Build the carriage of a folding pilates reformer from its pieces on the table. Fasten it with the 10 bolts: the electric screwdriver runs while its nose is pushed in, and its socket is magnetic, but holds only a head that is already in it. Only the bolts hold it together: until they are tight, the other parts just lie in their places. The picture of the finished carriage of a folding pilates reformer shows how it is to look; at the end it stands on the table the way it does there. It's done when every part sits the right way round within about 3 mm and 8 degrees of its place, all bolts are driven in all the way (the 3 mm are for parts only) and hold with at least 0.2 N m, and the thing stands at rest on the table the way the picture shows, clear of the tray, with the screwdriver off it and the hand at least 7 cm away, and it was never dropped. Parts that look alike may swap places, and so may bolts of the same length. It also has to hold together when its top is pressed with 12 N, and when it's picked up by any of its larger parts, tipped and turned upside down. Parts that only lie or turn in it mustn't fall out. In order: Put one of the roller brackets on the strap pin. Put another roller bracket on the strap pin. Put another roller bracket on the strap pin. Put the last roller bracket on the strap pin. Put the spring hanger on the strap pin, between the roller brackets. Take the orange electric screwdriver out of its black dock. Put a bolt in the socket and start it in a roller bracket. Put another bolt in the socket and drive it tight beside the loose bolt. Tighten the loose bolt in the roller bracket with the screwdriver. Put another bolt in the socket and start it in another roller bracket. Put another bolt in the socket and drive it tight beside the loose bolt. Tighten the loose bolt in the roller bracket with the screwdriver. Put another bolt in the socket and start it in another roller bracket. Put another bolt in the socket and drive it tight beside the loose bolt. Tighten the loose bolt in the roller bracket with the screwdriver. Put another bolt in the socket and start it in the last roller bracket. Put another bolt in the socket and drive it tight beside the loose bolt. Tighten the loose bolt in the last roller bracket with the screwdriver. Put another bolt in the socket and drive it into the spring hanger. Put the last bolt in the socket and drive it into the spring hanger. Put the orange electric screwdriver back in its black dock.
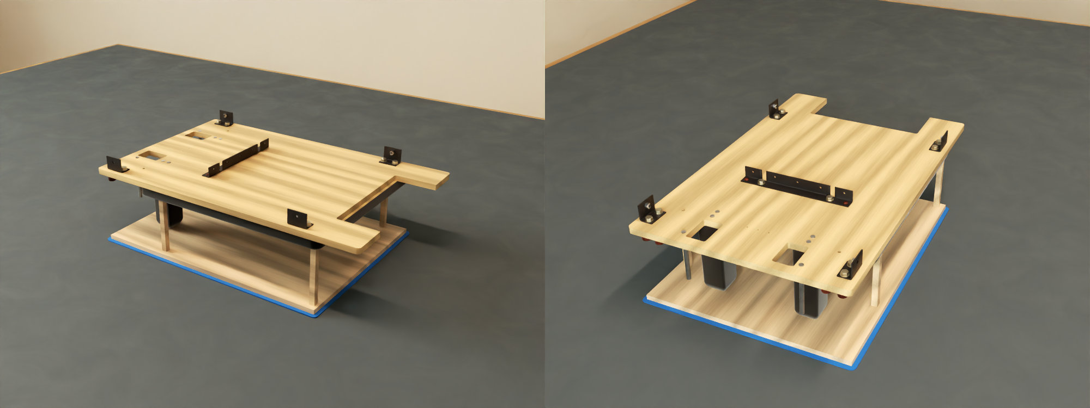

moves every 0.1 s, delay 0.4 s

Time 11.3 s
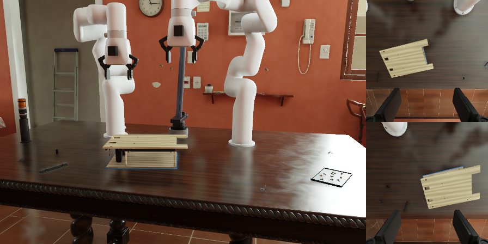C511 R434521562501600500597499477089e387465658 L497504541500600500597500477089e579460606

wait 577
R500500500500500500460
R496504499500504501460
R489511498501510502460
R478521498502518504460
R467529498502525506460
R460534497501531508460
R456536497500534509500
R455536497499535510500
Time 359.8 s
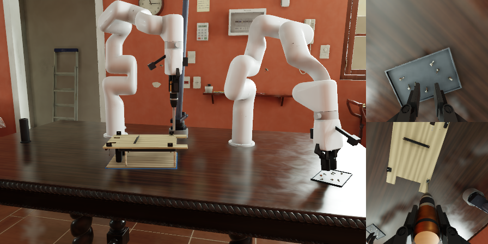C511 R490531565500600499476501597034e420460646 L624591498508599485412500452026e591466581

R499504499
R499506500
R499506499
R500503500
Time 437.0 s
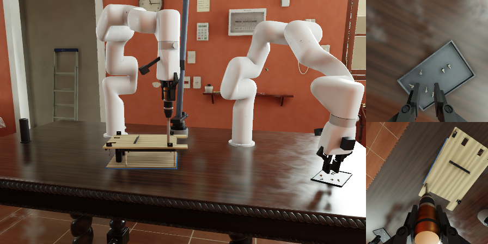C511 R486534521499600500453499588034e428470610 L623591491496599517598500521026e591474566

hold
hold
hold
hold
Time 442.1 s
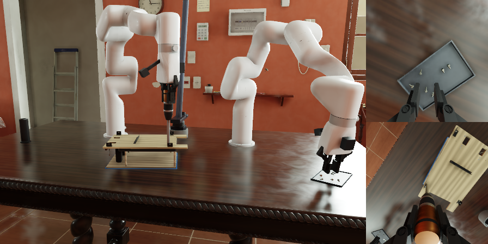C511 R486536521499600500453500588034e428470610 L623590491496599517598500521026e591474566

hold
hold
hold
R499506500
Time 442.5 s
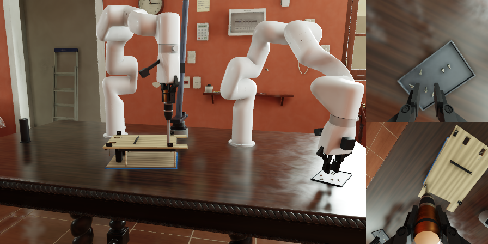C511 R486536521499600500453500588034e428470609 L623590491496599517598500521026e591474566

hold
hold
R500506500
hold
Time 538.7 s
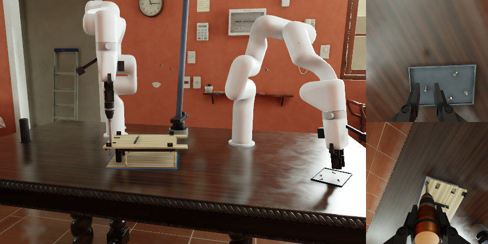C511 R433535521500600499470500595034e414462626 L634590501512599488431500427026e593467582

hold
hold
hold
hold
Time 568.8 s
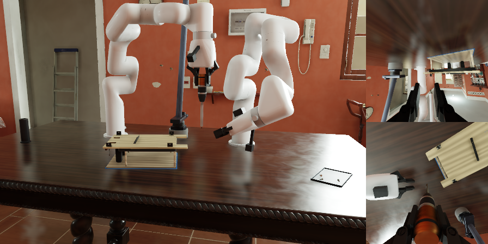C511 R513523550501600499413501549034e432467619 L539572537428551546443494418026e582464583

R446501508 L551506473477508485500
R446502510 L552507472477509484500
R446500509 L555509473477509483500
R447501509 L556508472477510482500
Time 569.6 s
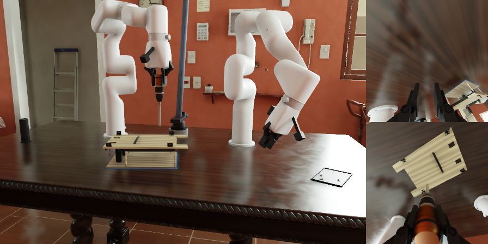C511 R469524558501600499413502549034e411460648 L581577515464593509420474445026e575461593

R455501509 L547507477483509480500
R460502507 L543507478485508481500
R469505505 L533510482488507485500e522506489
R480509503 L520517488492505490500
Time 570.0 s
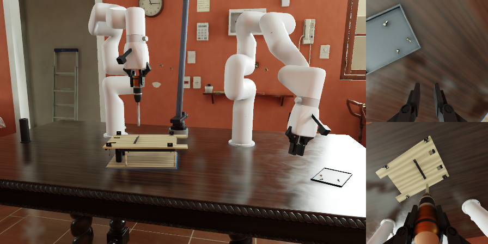C511 R448526562501600499413502549034e404462660 L603581504488598485408484464026e577461591

R486512502 L511522492495502494500
R494512501 L502521496
R499508501 L501514499499500499500
R501503500 L499506500
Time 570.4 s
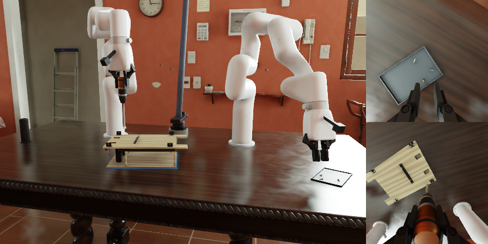C511 R434528565501600499413501549034e401464667 L618585496507595469403499475026e586463587

L499503500
hold
hold
hold
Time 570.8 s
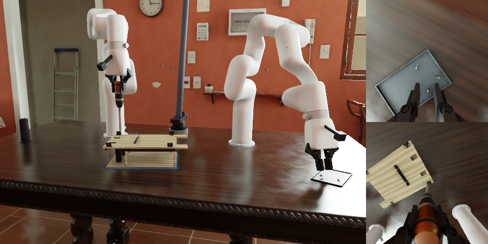C511 R433532565501600499413501549034e401464667 L619591495509594467403501476026e589466582

hold
hold
hold
hold
hold
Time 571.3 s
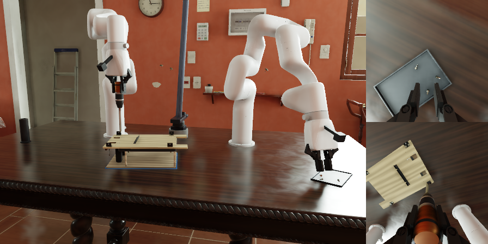C511 R433532565501600499413501549034e401464667 L619591495509594467403500476026e590466582

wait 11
R499499499
R498499498
R498500498
R499502499
R499503500
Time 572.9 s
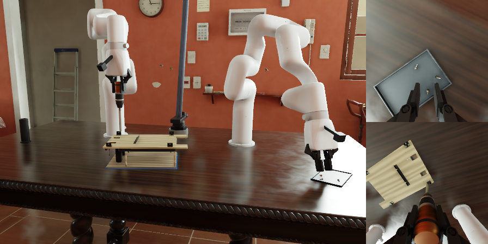C511 R433532565501600499413501549034e401464667 L619591495509594467403500476026e590466582

hold
hold
hold
hold
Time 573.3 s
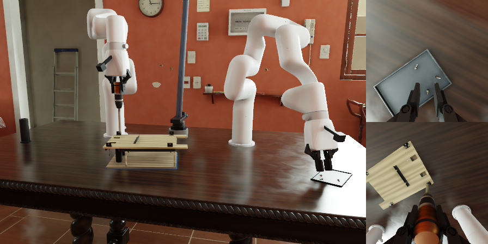C511 R432533565501600499413501549034e401464667 L619591495509594467403500476026e590466582

hold
R501499500
R501500500
hold
R500501500
R500501500
R500501500
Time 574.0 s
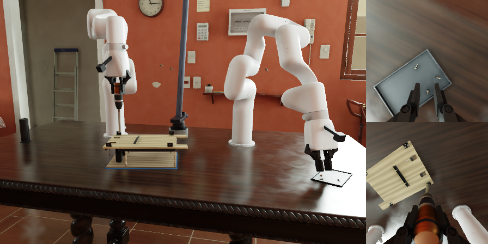C511 R432533564501600499413501549034e401464667 L619591495509594467403500476026e590466582

R500501500
hold
R500501500
hold
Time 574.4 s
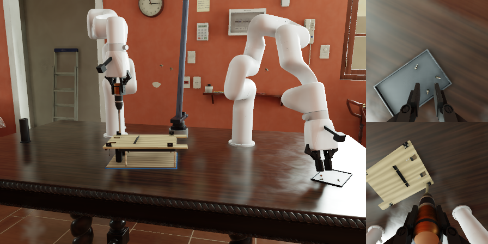C511 R432534565501600499413501549034e401464667 L619591495509594467403500476026e590466582

R500501500
R500501500
R500501500
R500501500
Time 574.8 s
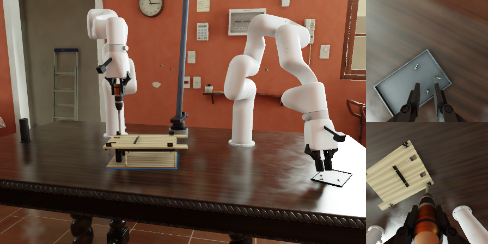C511 R432534564501600499413501549034e402464667 L619591495509594467403500476026e590466582

hold
R500501500
hold
hold
hold
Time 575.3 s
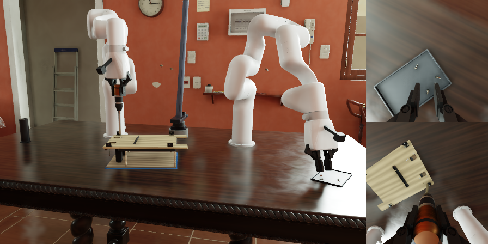C511 R432535564501600499413501549034e402464667 L619591495509594467403500476026e590466582

hold
Re516500505
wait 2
R499500500
R500500500
hold
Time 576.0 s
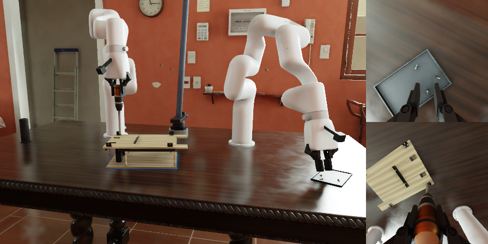C511 R432535564501600499413501549034e406464668 L619591495509594467403500476026e590466582

R501500500
R501499501
hold
R500500501
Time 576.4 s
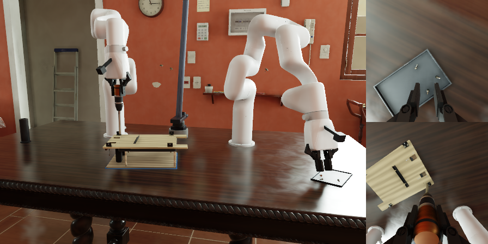C511 R432535564501600499413501549034e406464668 L619591495509594467403500476026e590466582

R500500501
R499500501
hold
R498500499
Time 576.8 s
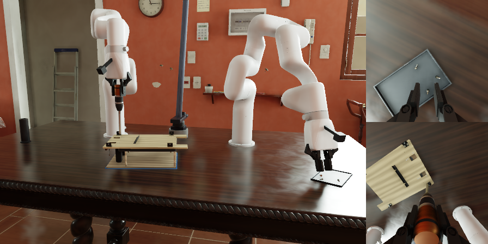C511 R432535565500600499413501549034e406464668 L619591495509594467403500476026e590466582

hold
R499500498
hold
R501501499
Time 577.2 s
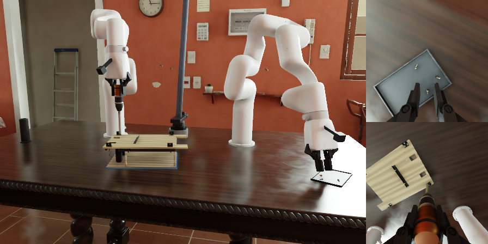C511 R432535565501600499413502549034e405464669 L619591495509594467403500476026e590466582

R502500500
hold
hold
R500500501
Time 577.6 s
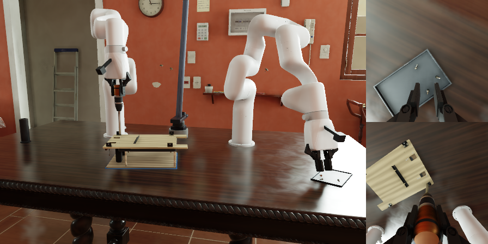C511 R432535564501600500413501549034e406464668 L619591495509594467403500476026e589466582

hold
R499500500
hold
hold
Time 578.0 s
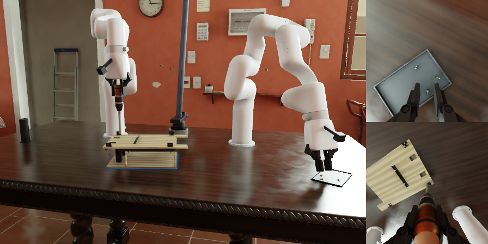C511 R432535565500600499413501549034e406464668 L619591495509594467403500476026e590466582

hold
hold
hold
hold
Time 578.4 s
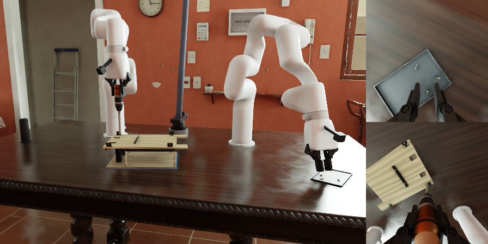C511 R432535565501600499413501549034e406464668 L619591495509594467403500476026e590466582

Re518501505
R500501500
R501503500
R500504500
R500505500
R500505500
hold
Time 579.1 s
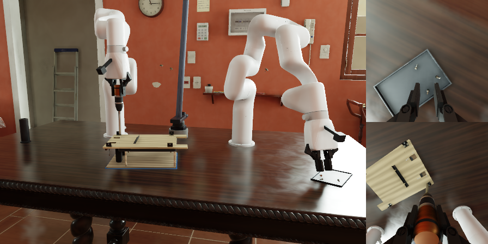C511 R432535565501600499413501549034e410464669 L619591495509594467403500476026e590466582

hold
hold
hold
hold
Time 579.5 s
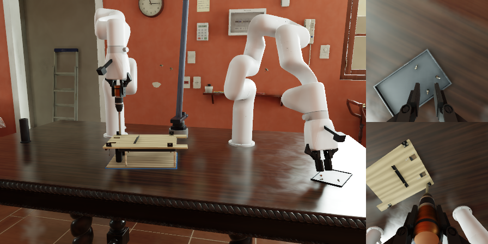C511 R432536564500600499413501549034e410464669 L619591495509594467403500476026e590466582

hold
hold
hold
hold
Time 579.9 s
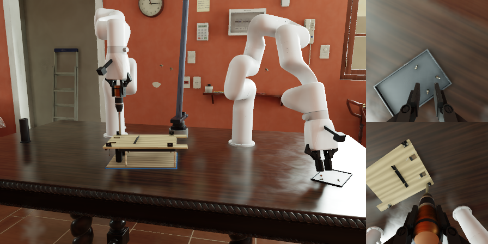C511 R432536564500600499413501549034e410464669 L619591495509594467403500476026e590466582

R500500500
R500496500
R500492500
R499486500
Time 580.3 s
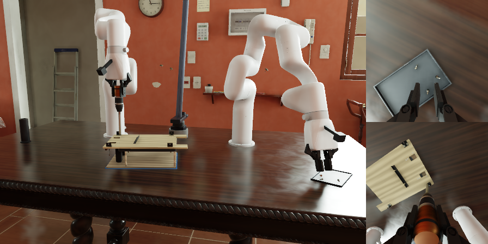C511 R432536564500600499413501549034e410464669 L619591495509594467403500476026e590466582

R500484500
R502490502
R503496503
R502497502
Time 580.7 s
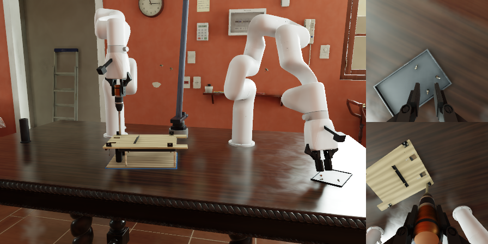C511 R432533565501600499413501549034e410464669 L619591495509594467403500476026e590466582

hold
R500499501
hold
hold
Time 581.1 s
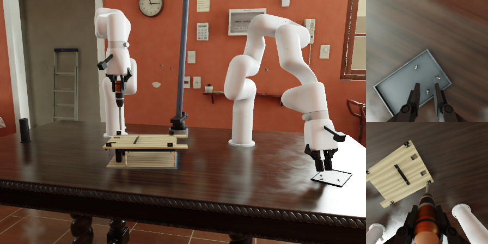C511 R433531565501600499413501549034e410464670 L619591495509594467403500476026e590466582

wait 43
L500500500500500500485
L500500500501500501500
L500500500503499501500
L501500499505499502500
L500501499506499502500
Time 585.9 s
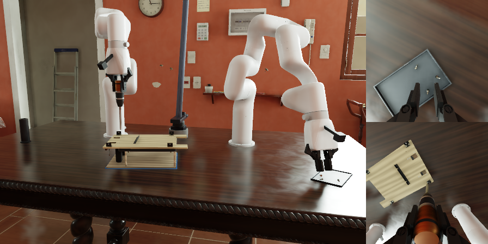C511 R433531566501600499413501549034e410464670 L619591495509594467403500476026e590466582

L501501500506499501500
L498501499506499501500
L499501498506499501500
L501502499506499502500
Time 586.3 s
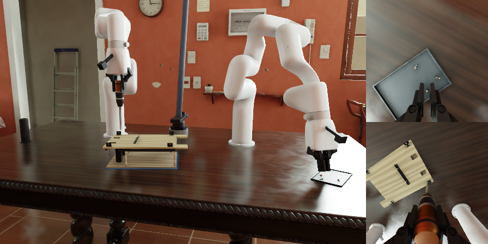C511 R433531566501600499413501549034e410464670 L619591495507596473403500475011e590466581

L500504499504500502500
L500506500502500501500
L499505500501500500500
L500502500
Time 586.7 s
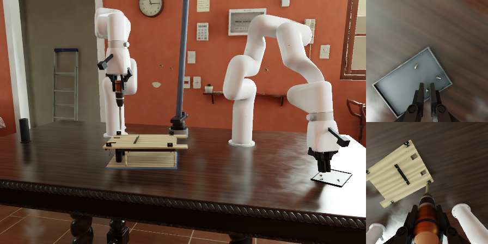C511 R433531566501600499413501549034e410464670 L618592495505598481404500474011e590467579

hold
hold
hold
hold
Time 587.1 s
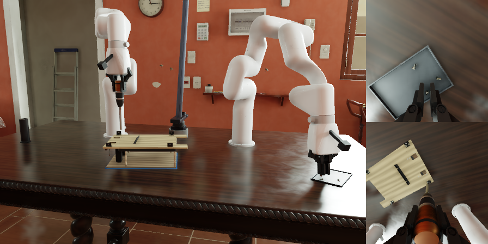C511 R433531566501600499413501549034e410464670 L619594494505598483404500473011e591467578

L499501500
hold
L499502500
hold
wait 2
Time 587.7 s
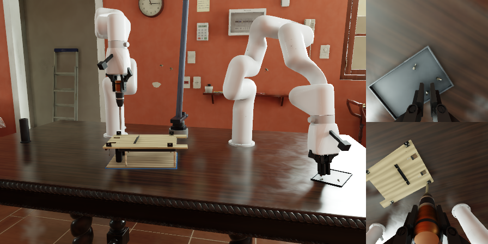C511 R433531566501600499413501549034e410464670 L618594495505598483404500473011e591468578

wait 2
L500502500
L500504500
L500505500
L500504500
L500504500
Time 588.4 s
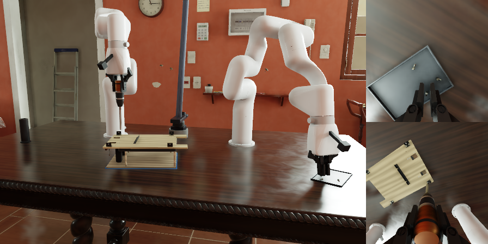C511 R433531566501600499413501549034e410464670 L618594495505598483404500473011e591468577

L500504500
L500500500
hold
hold
